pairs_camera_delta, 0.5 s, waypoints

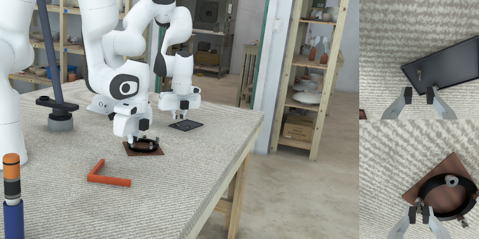R -167 70 1357, -9 95 29, 45 -22 87, 10. L -4 -15 1691, -9 95 29, 87 -7 49, 22. Camera 528, 9 -95 -29

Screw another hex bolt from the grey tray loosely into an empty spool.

R: position x=+0 y=+2 z=+0 rotation rx=-4.2 ry=+42.0 rz=+13.1 grip=-5 | L: position x=+0 y=+0 z=+0
